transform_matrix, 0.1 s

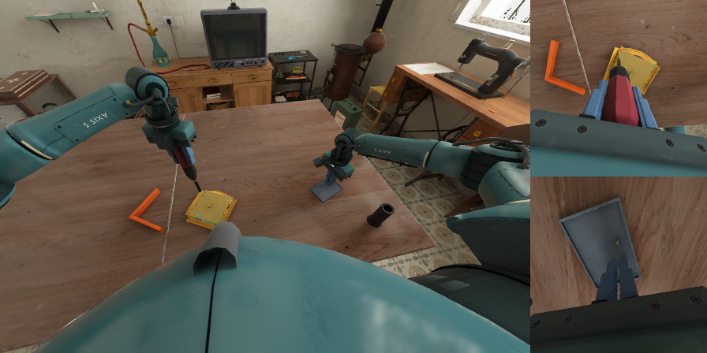R 479 -352 22, 0 0 -100, 95 30 0, 6. L 510 146 214, 0 0 -100, -34 -94 0, 33. Base. Camera 104 -15 583, 62 -12 -77, -20 -98 0
right matrix: -0.299 0.954 -0.005 0.479 0.954 0.299 -0.001 -0.352 0.001 -0.005 -1.000 0.022; gripper: 0.006
left matrix: 0.942 -0.336 0.002 0.510 -0.336 -0.942 0.004 0.146 0.001 -0.004 -1.000 0.214; gripper: 0.033
base: 0.000 0.000 0.000

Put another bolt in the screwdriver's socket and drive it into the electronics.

right matrix: -0.298 0.954 -0.005 0.481 0.954 0.298 -0.001 -0.356 0.000 -0.005 -1.000 0.031; gripper: 0.008
left matrix: 0.942 -0.336 0.003 0.510 -0.336 -0.942 0.004 0.146 0.002 -0.004 -1.000 0.216; gripper: 0.000
